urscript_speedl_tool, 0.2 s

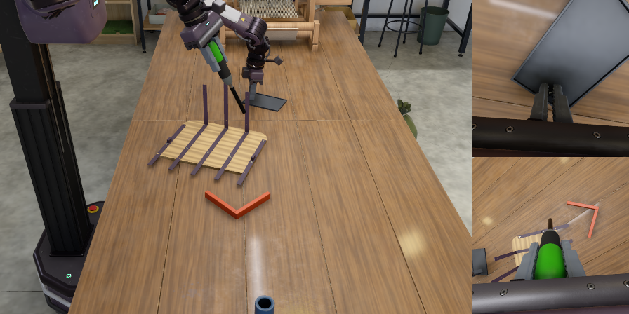R -42 513 1162, 42 91 0, -46 21 -86, 30. L 61 878 1683, -9 100 -1, 14 0 -99, 6. Base. Camera 1655, 0 57 82, 100 0 0

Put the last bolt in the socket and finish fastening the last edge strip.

speedl(in_tool([0.000, 0.000, 0.000, 0.00, 0.00, 0.00]), a=5) # right
rq_move(255) # right
speedl(in_tool([0.001, 0.002, 0.001, 0.01, 0.02, 0.00]), a=5) # left
rq_move(237) # left
set_base([0.000, 0.000, 0.00])
